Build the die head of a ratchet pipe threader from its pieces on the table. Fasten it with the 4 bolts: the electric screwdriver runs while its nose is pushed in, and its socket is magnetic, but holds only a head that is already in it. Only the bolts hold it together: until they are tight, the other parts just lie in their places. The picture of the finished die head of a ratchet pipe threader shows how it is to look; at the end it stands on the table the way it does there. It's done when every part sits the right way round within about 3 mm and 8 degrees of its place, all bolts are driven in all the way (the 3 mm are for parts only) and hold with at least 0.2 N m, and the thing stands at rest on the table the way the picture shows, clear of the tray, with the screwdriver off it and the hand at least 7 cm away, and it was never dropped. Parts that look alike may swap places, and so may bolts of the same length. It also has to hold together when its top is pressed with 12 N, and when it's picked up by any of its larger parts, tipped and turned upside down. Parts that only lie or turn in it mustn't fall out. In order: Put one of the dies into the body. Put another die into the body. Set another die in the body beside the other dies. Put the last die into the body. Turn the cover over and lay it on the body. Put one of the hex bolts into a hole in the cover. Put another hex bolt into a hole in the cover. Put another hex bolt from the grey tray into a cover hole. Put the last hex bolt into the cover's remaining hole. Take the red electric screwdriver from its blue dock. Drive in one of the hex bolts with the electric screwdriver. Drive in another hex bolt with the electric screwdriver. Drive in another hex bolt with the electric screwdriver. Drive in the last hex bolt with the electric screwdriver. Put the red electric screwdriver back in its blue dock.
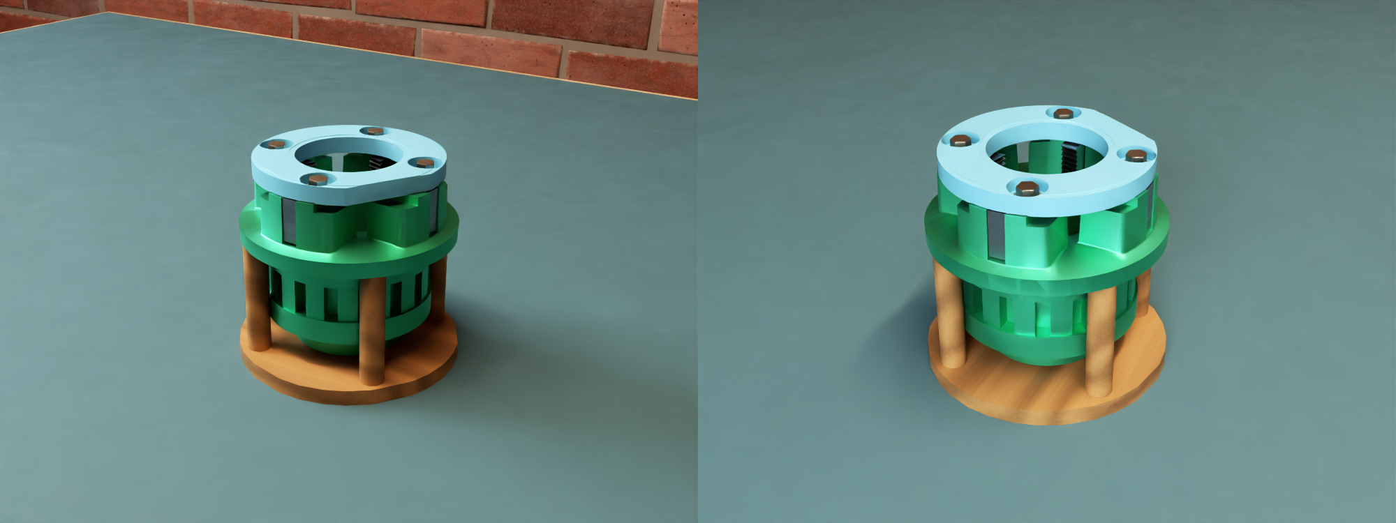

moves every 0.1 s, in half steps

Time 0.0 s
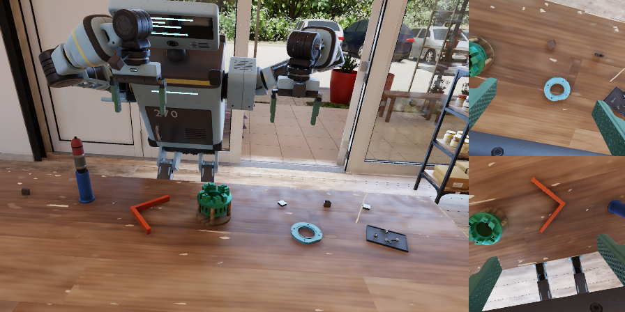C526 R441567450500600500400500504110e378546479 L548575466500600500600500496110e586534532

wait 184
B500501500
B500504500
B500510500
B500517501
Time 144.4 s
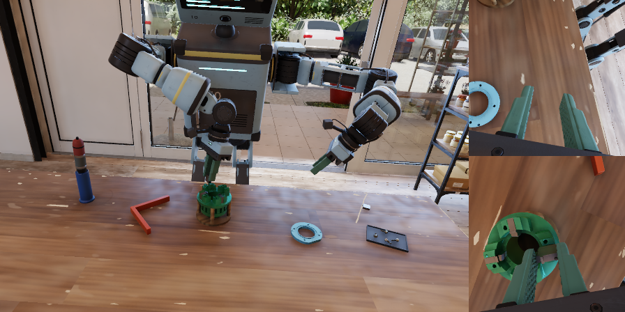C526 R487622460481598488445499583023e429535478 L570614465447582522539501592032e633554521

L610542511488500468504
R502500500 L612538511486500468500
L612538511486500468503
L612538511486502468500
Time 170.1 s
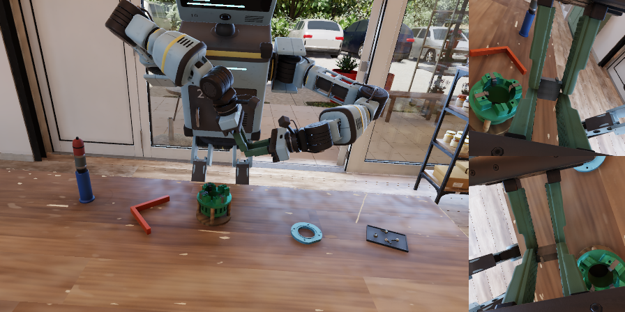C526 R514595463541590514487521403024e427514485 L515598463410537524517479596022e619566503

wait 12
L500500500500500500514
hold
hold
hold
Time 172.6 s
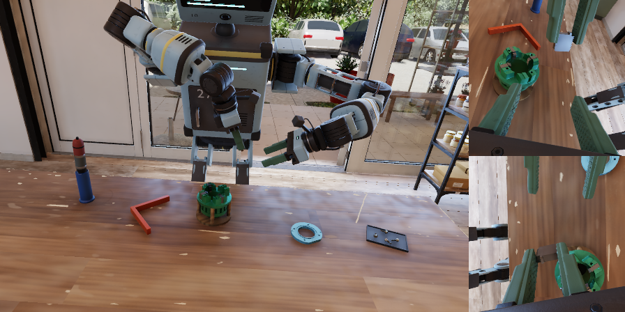C526 R510595461534593515520509402024e426516484 L530603456420555521517487598058e622561504

R488528494480432506500 L575576449471514440500e482468472
R488530496482432504500 L577578447471516438517
R488530496484432504500 L577576445471516438500
R488528494486430504500 L579576445473518436515
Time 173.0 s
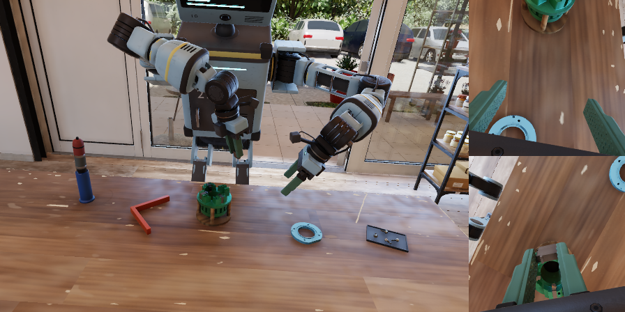C526 R507601460522596517566498425024e429523481 L547619445454588513525498597089e617556498

R488528494488430506500 L579574447477518438500
R486528496490430506500 L571572455481518444507e464492468
R486528496492428504500 L554570465484514456500
R486526494494428504500 L534564476488510470500
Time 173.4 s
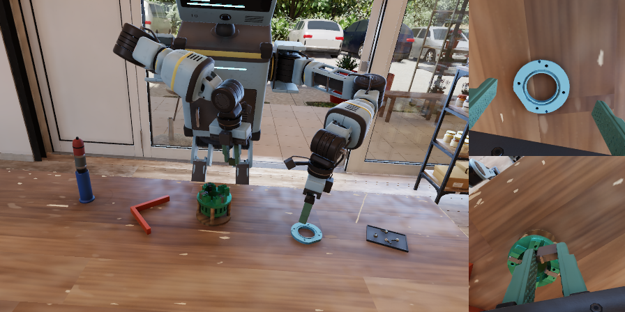C526 R505607459510598518595496468024e432529479 L562634435493600503536500593110e610555492

R488528496496428504500 L516560490494504484500
R488526496498430504500 L504544496498502494500
R488528496502430504500 L500528502
R488530494504432504500 L500514500
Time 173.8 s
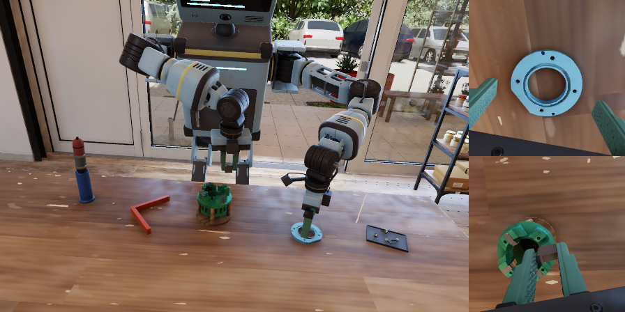C526 R502613458497598518598499521024e436535478 L564644434500600501538499592110e607559490

R490532496504440504500
R492534496504454502500
R496534498502472502500
R496532500500486500500e510514500
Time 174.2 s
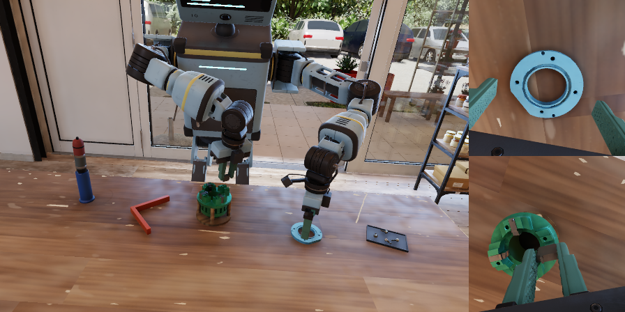C526 R500620457489598519585500553024e440541478 L564644434500600501538499592110e607560490

R498520502500494500500
R500510500
hold
hold
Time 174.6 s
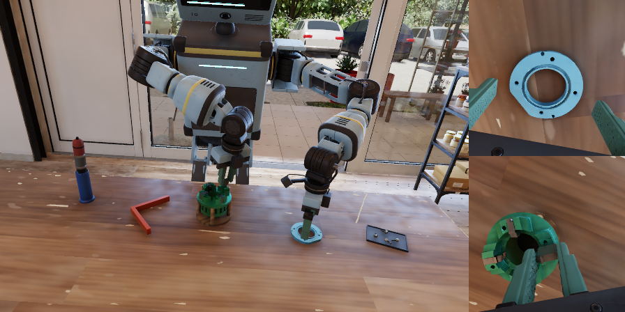C526 R500623457488598519583499555024e441542478 L564645434500600501538499592110e607559490

L500498500
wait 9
R500502500
R500506500
R500508500
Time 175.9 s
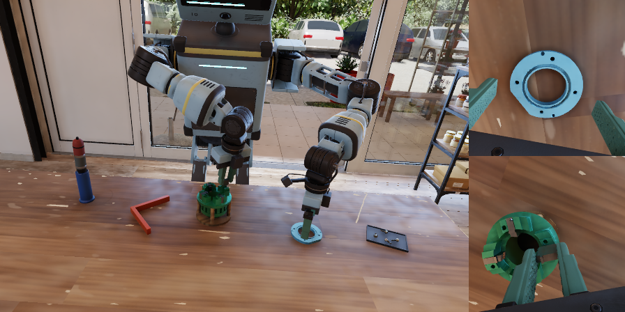C526 R500624457488598518583500555024e441542478 L564644434500600501538499592110e607559490

R500506498
R502504498
R502504498
hold
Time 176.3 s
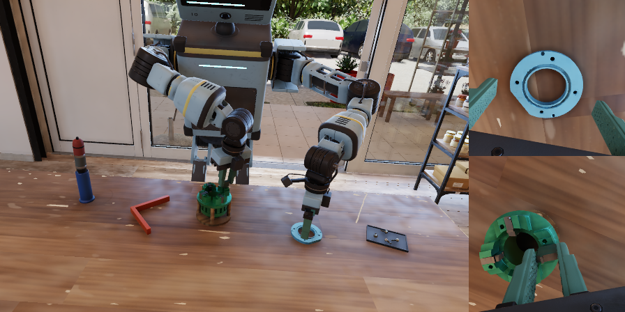C526 R501625457488598518583500555024e442543478 L564644434500600501538499592110e607559490

R500502500498500498500
R500502500492500494500
R500502500488500492500
R500504500486500490500
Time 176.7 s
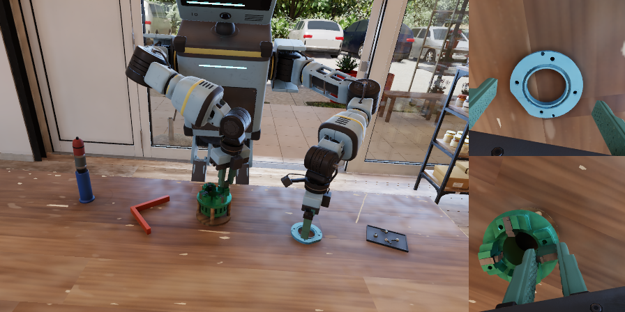C526 R500625457491598515583499555024e439542478 L564644434500600501538499592110e607559490

R498504500484502490500
R498504502484502490500
R500506502488500492500
R500508502494498494500
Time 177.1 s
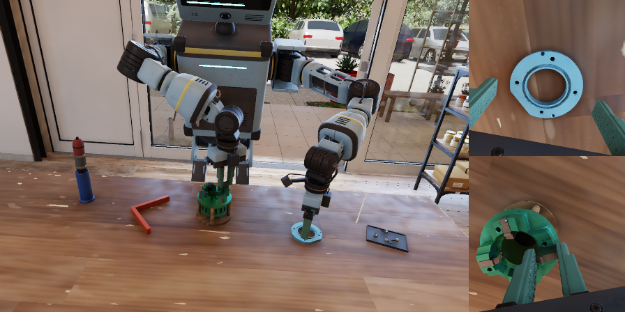C526 R500626457499600503584499555024e434539477 L564644434500600501538499592110e607559490

R500510500
R500512500
R500512500
R500510500
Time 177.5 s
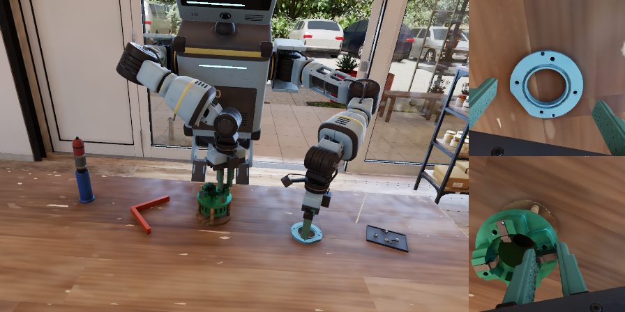C526 R500629457500600502583499555024e434540477 L564644434500600501538499592110e607559490

R500508500
R500506500
R500504500
hold
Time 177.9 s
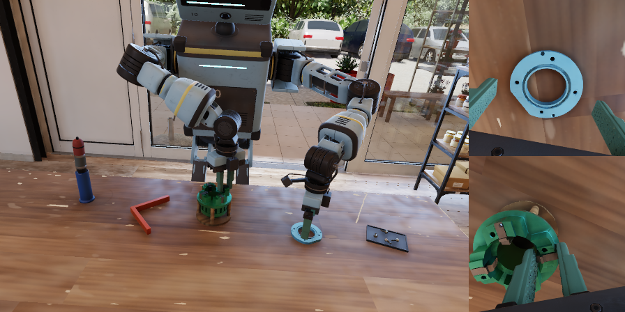C526 R500630457500600502583499555024e434541477 L564644434500600501538499592110e607559490

hold
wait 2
R500500500498500500514
R500500500498500500508
hold
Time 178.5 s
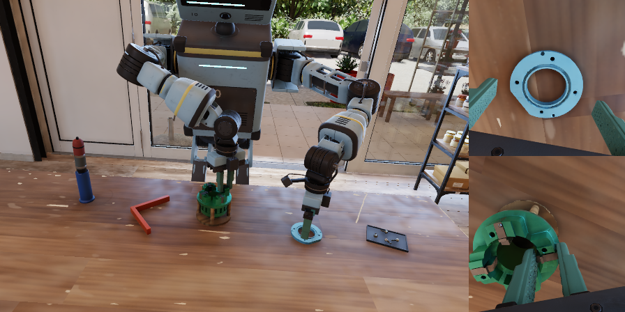C526 R500630457500600501583499555024e434541477 L564644434500600501538499592110e607559490

hold
hold
hold
R498500500
R496500498
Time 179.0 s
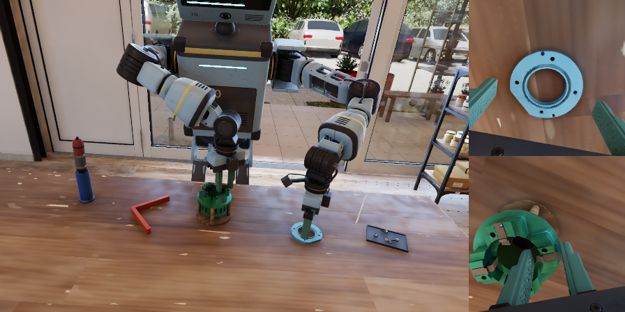C526 R500630457500600501583499555032e434541477 L564644434500600501538499592110e607559490

R494500496
hold
R496500498
R496500498
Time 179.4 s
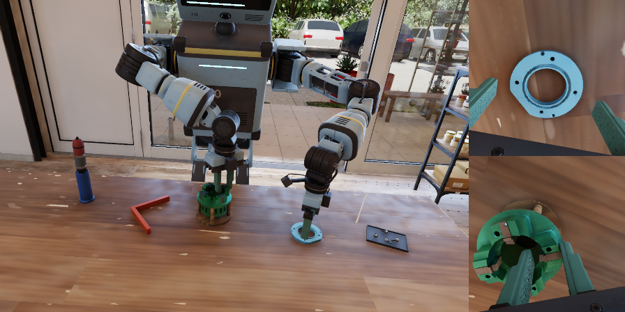C526 R499630457500600501583499555032e433541477 L564644434500600501538499592110e607559490

R496500498
R498500498
R496502498
R496502496
R500500500
hold
